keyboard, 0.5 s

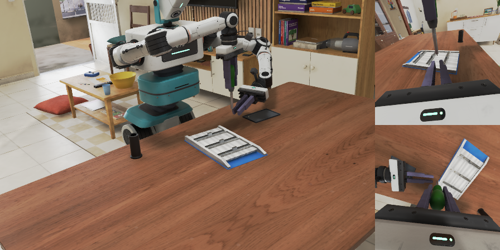R 142 504 1601, 1 100 -1, -62 0 -79, 35. L 166 634 1627, -60 27 -76, -79 -1 62, 14. Base. Camera 722, -3 39 92, 100 7 0

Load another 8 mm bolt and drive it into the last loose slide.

R> a81 f21 s42 x35 L> a73 f6 s43 i6 l5 x14
